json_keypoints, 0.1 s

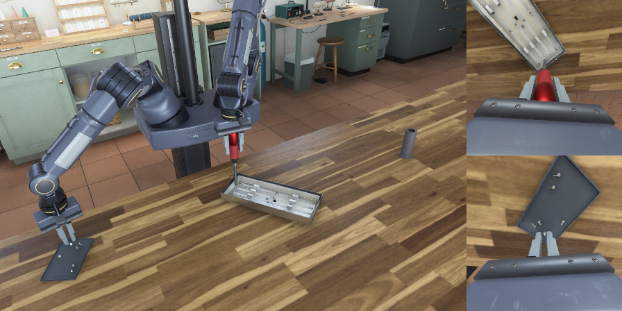R 354 -569 33, -5 -1 -100, 23 -97 0, 9. L 370 -19 169, -5 1 -100, -16 -99 0, 35. Base. Camera 1233 -435 742, -76 37 -53, 46 89 -6
{"right": {"points": [360.1, -567.5, 152.6, 350.1, -554.8, 32.7, 357.0, -583.4, 32.8]}, "left": {"points": [375.7, -20.4, 289.2, 365.2, -46.5, 169.3, 374.2, 7.7, 169.3]}, "base": [0.0, 0.0, 0.000]}

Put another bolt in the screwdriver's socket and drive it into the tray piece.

{"right": {"points": [359.9, -568.2, 147.4, 349.9, -555.3, 27.6, 356.9, -584.3, 27.6]}, "left": {"points": [375.5, -20.4, 290.1, 365.9, -41.6, 170.2, 373.3, 2.8, 170.2]}, "base": [0.0, -0.2, 0.000]}
